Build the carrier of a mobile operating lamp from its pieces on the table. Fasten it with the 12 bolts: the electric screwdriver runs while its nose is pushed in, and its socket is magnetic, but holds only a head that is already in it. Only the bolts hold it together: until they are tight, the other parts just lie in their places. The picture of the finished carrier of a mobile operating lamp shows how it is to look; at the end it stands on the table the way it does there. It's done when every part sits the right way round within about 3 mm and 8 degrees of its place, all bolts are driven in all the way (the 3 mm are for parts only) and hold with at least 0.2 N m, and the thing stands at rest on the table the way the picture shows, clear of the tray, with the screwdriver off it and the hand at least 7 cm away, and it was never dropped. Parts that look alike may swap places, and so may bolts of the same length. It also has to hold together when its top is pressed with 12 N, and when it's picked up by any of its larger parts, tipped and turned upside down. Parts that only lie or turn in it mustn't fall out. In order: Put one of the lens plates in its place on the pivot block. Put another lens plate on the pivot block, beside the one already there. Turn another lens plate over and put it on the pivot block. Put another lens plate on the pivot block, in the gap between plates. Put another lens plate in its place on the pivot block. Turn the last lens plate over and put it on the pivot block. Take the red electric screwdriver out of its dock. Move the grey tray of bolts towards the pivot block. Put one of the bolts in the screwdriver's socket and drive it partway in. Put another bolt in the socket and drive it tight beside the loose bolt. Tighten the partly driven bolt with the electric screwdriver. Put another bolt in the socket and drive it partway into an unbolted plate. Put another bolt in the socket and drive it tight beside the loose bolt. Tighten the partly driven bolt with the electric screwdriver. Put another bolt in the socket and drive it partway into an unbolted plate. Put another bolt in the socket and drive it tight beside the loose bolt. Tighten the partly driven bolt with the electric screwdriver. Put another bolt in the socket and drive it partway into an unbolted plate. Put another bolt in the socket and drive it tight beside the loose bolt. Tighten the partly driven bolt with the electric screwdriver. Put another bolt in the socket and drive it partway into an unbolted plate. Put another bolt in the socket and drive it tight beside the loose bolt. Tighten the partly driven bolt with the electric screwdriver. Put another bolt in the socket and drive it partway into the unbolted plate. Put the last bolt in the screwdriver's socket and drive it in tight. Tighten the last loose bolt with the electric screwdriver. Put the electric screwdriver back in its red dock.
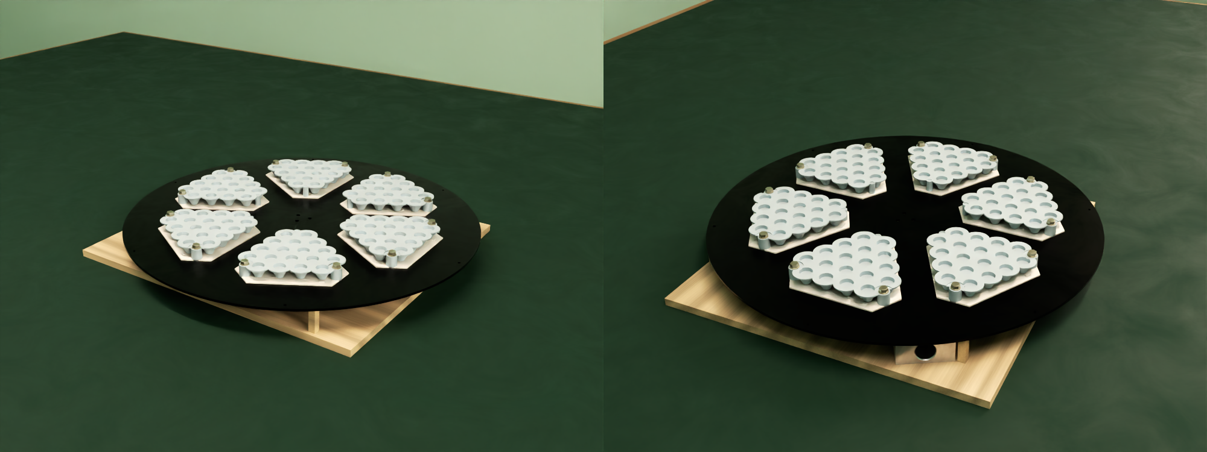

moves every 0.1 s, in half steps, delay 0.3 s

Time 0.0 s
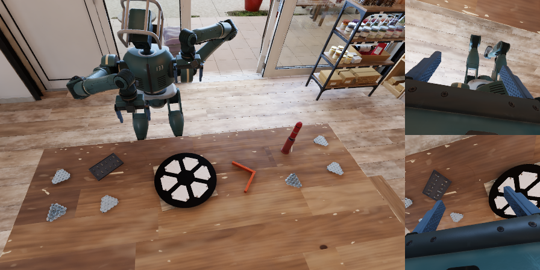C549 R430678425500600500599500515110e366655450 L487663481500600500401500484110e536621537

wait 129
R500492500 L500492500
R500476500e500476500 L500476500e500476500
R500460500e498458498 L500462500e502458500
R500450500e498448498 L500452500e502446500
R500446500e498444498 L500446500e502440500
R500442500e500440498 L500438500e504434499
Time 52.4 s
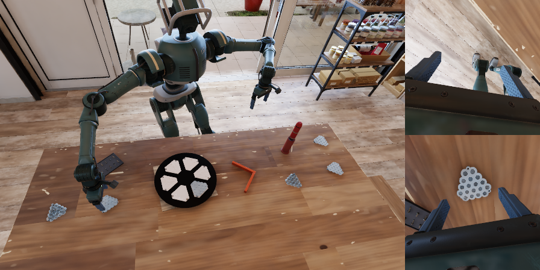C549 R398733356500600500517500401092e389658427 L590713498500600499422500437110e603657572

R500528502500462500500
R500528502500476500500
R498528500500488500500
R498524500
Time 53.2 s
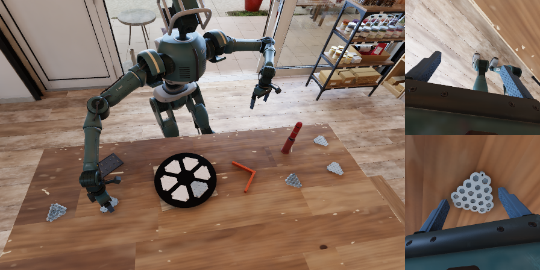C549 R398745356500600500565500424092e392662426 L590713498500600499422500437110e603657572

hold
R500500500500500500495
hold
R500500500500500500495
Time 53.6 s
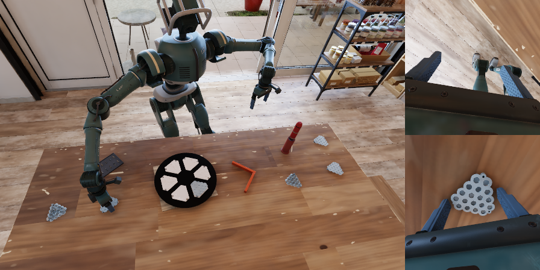C549 R398746357500600500565500424087e393663426 L590713498500600499422500437110e603657572

hold
R500500500500500500495
hold
R500500500500500500495
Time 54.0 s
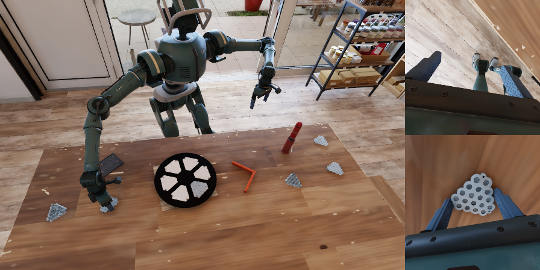C549 R398746357500600500565500424077e393663426 L590713498500600499422500437110e603657572

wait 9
R500498500
R500494500
R500486500
R500476500
R500468502
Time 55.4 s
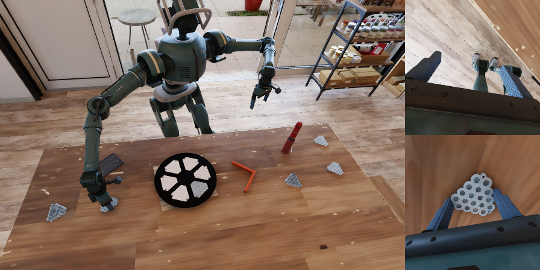C549 R398746357500600500565500424073e393663426 L590713498500600500422500437110e603657572

R505460505500502500500
R511454506500504500500
R527460504500508500500
R546472505500516500500
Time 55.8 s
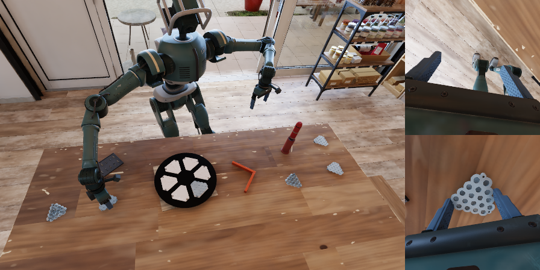C549 R398740357500600500565500424073e391661427 L590713498500600500422500437110e603657572

R569484508500522500500
R588492510502528500500
R597494512502530500500
R599496514500530500500e525496483
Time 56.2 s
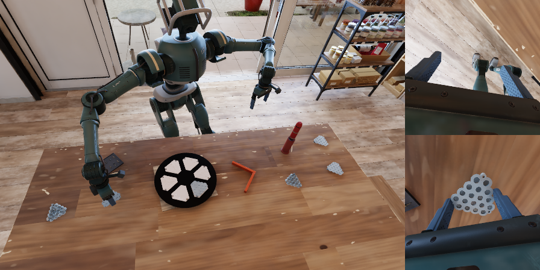C549 R406733358500600500558500418073e388658429 L590713498500600500422500437110e603657572

R597494514500530498500
R593494515500530498500
R594496519500530500500
R600496520500532500500
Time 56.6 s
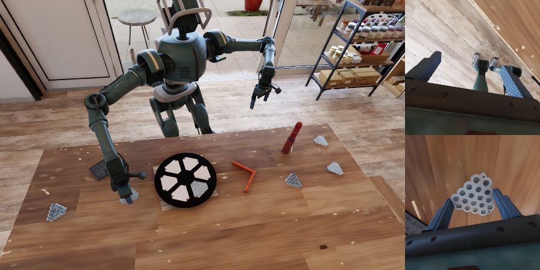C549 R427731360500600500538500408073e392658425 L590712498500600499422500437110e603657572

R600498520500532500500
R598498518500532500500
R595494515500530500500e556496476
R592492511500528500500
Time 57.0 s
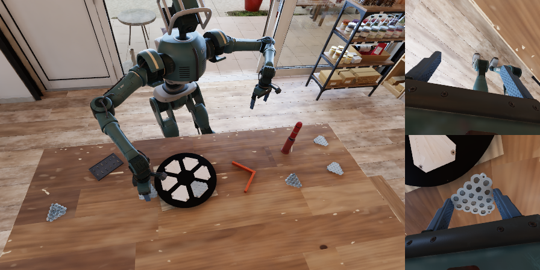C549 R448730364500600500515500401073e400658421 L590713498500600500422500437110e603657572

R590496510500528498500
R584504509500526498500
R562512505500520500500
R542516504500512500500
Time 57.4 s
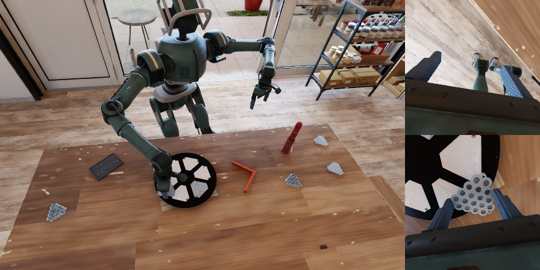C549 R469729367500600500493500400073e412658416 L590713498500600500422500437110e603657572

R523516501500506500500
R508514500
R502508500
hold
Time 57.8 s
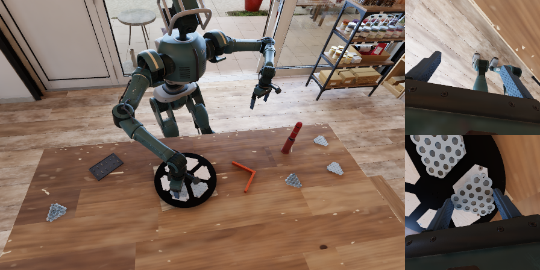C549 R481732368500600500480500402073e423660413 L590713498500600499422500437110e603657572

hold
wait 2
R500500500500502500500
hold
hold
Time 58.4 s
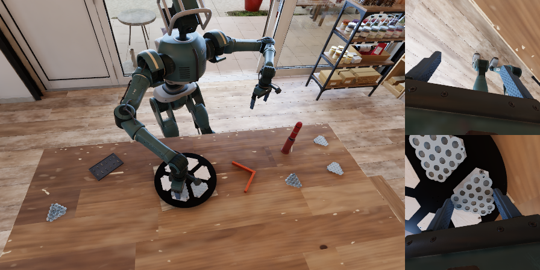C549 R482733367500600500479500402073e424661413 L590713498500600500422500437110e603657572

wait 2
R500504500
R500510500
R500516500
R500522500
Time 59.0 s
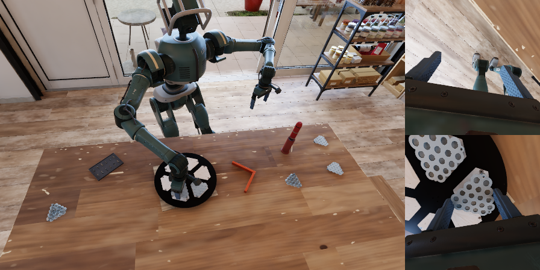C549 R482734367500600500478500402073e424661413 L590713498500600499422500437110e603657572

R500520502
R498516502
R498510500
R500506498
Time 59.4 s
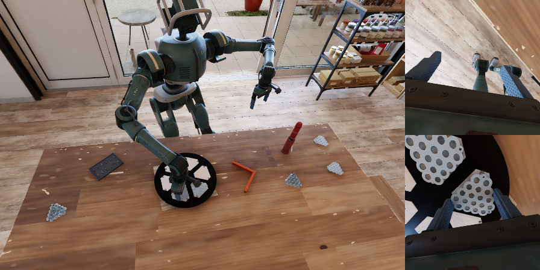C549 R482737367500600500478500402073e425662413 L590713498500600499422500437110e603657572

R500504498
R500502500
hold
hold
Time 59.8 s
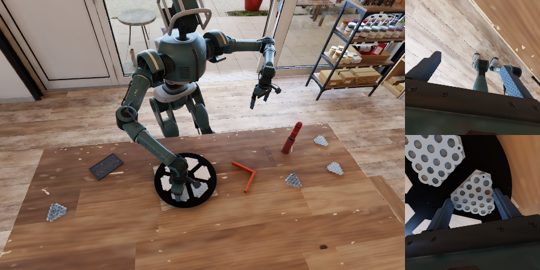C549 R482739368500600500478500402073e425664413 L590713498500600499422500437110e603657572

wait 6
R502500502
hold
hold
hold
hold
hold
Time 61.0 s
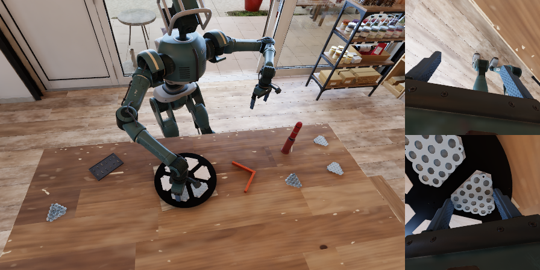C549 R482739368500600500478500402073e425664413 L590713498500600499422500437110e603657572

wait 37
R500500500500500500514
R500500500500500500510
hold
hold
hold
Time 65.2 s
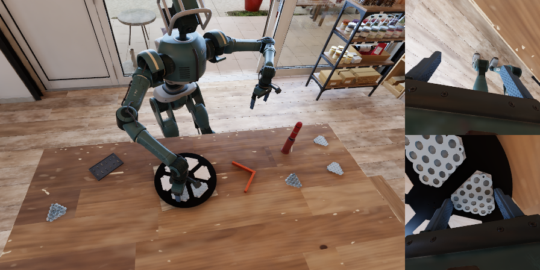C549 R482739368500600500479500402082e425664413 L590713498500600499422500437110e603657572

R500496498
R500492498
R500482500
R500472502
R500468498
R496470493500502500508
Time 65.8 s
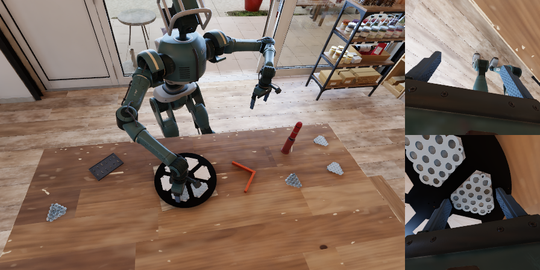C549 R482739367500600500478500402083e425663413 L590713498500600499422500437110e603657572

R496474491500506500500
R494482491500508500500
R496492493500506500500
R496498493500504500500
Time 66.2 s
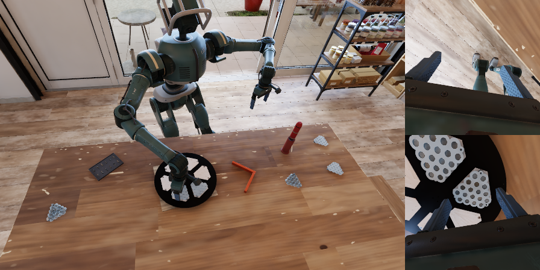C549 R482732367500600500478500402088e424661413 L590713498500600499422500437110e603657572

hold
hold
hold
hold
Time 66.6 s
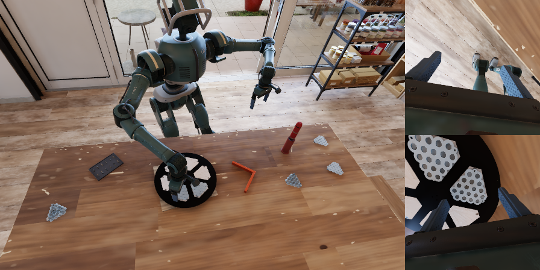C549 R481730365500600500473500404091e424660413 L590713498500600500422500437110e603657572

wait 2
B502503501
B504506502
B507510503
B509513504
B511516505
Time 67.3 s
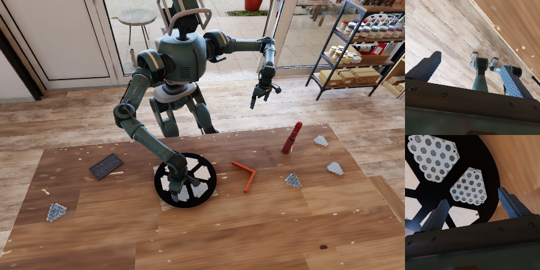C549 R482730365501600500473500404091e425660413 L591712498500600500422500437110e604657573

B513520506
B515523507
B517526508
B519528509
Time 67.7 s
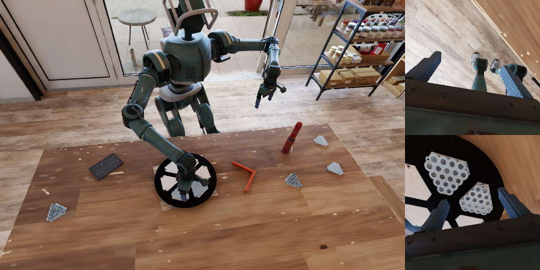C549 R492730366500600500475500403091e433660413 L599713500500600500423500436110e610657575

B521530509
B522532510
B523534511
B524536511
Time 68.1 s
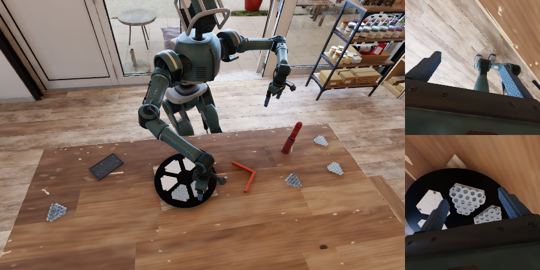C549 R510730367500600500477500403091e449660413 L614713505500600499425500434110e622657579

B525537511
B526538512
B526539512
B526539512
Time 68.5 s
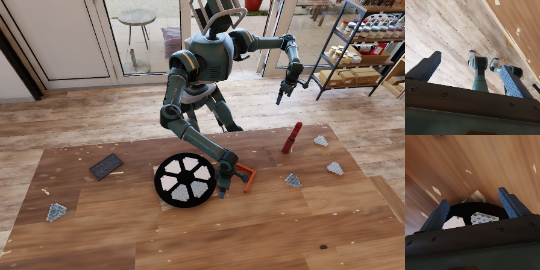C549 R534730370500600500480500402091e471660413 L633713511500600499427500432110e638657585

B526538512
B525538512
B525537511
B524536511
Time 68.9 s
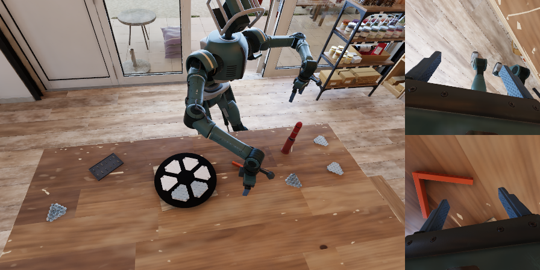C549 R561730374500600500484500401091e496660415 L655713518500600499429500429110e657657593

B523535511
B522534510
B521531510
B520529509
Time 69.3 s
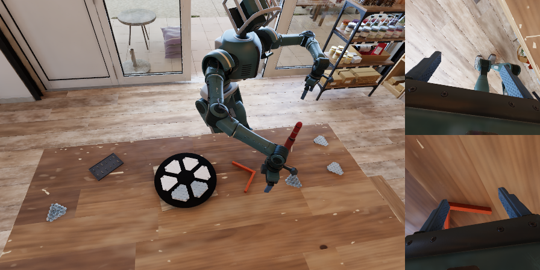C549 R583730378500600500487500401091e520660417 L672713525500600499432500427110e675657600

B518526508
B516524507
B514521507
B512517506
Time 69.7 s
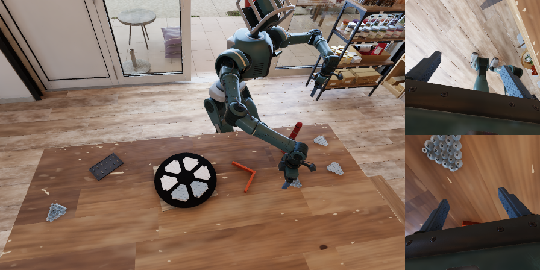C549 R604730383500600500490500400091e540660420 L689713532500600499434500425110e689657608

B510514504
B507511503
B505508502
hold
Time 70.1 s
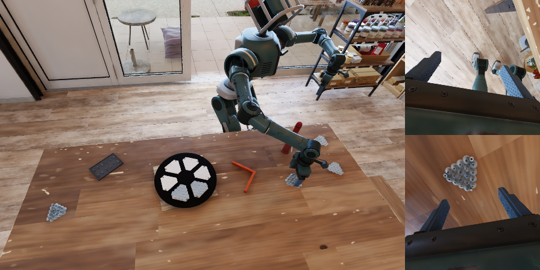C549 R620730386500600500492500400091e554660422 L702713538500600499435500424110e699657613

hold
hold
hold
hold
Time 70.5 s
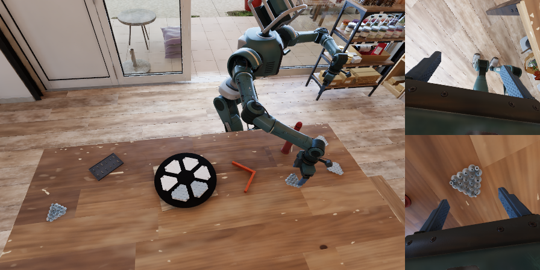C549 R624730387500600500493500400091e559660423 L705713539500600499436500423110e703657615

hold
hold
hold
hold
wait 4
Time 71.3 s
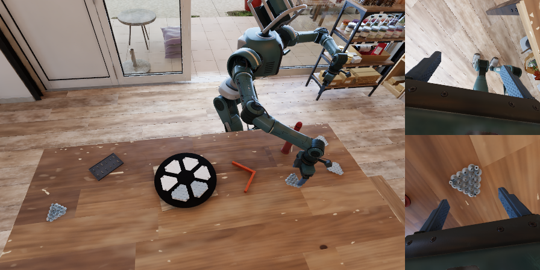C549 R623730387500600500493500400091e558660423 L705713539500600500436500423110e703657615

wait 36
R502502500500498500500
R504506501500496500500
R511514506500490500500
R520524510500482500500
R527532511500478500500
R529534512500476500500
R525534511500476500500
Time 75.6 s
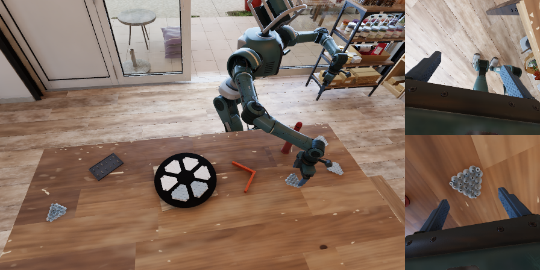C549 R625731388500600500497500400091e560661423 L705713539500600500436500423110e703657615

R520534510500482500500
R512530508500488500500
R505528503
R502524500
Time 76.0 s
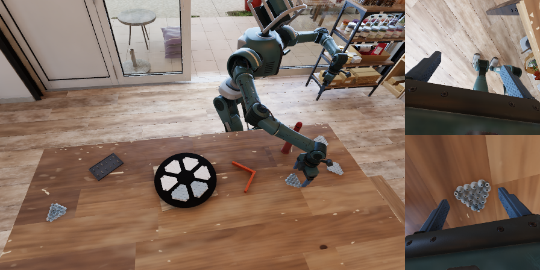C549 R631739390500600500514500401091e566664424 L705713539500600500436500423110e703657615

R500518500
R500512500
R500506500
R500504500
